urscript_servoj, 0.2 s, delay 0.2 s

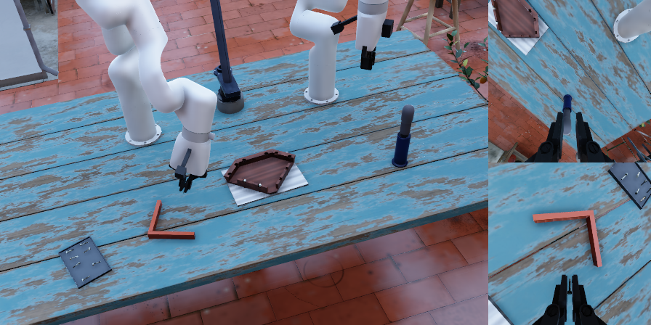R joints 48 0 -26 142 -33 43 76, 448 -239 97, 14 -34 -93, -49 -84 24, 6. L joints 54 -40 -37 125 -23 89 74, 390 328 338, 0 0 -100, -76 65 0, 17. Camera 1536 -288 1113, -73 15 -67, 27 96 -7
servoj([0.8461, 0.0025, -0.4609, 2.4778, -0.5789, 0.7458, 1.3216]) # right
rq_move(238) # right
servoj([0.9412, -0.6948, -0.6443, 2.1797, -0.3987, 1.5478, 1.2850]) # left
rq_move(205) # left

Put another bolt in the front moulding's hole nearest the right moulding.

servoj([0.8968, 0.0789, -0.3538, 2.3390, -0.1758, 0.8725, 0.9713]) # right
rq_move(255) # right
